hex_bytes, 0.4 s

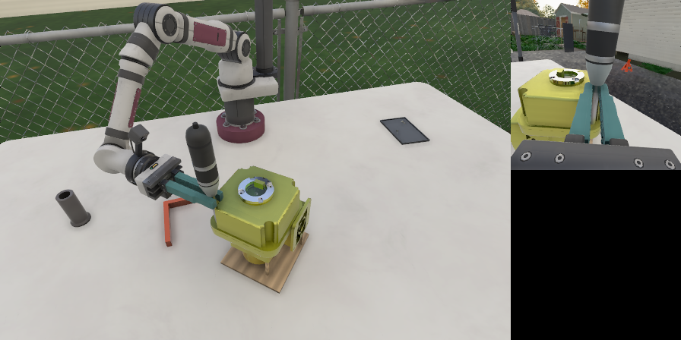R -87 356 341, 88 4 -48, -48 1 -88, 9. Camera 561, -2 65 76, 100 4 0

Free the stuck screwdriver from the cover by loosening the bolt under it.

8008007FDA6F7F57DEFE8
